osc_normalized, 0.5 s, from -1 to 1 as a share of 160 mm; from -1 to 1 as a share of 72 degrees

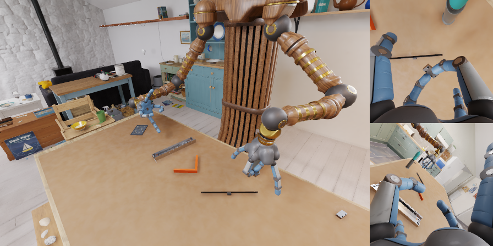R 585 -229 242, 0 100 0, 100 0 0, 48, tips 0 -33 163, 146 0 157, 0 34 163, -146 0 158. L 566 425 140, 2 -14 -99, -99 16 -4, 13, tips 0 15 163, 115 0 177, 0 -17 163, -116 0 177. Base. Camera 1161 658 737, -59 -65 -49, -71 70 -7

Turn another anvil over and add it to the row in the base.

[0.000, 0.099, -0.008, 0.000, 0.000, 0.000, 0.51, 0.000, 0.000, 0.000, 0.000, 0.000, 0.000, 0.000, 0.000, 0.000, 0.000, 0.000, 0.000, 0.023, -0.667, 0.165, -0.045, 0.000, -0.044, 1.00, 0.000, 0.000, 0.000, 0.000, 0.000, 0.000, 0.000, 0.000, 0.000, 0.000, 0.000, 0.000, 0.000, 0.000, 0.000]
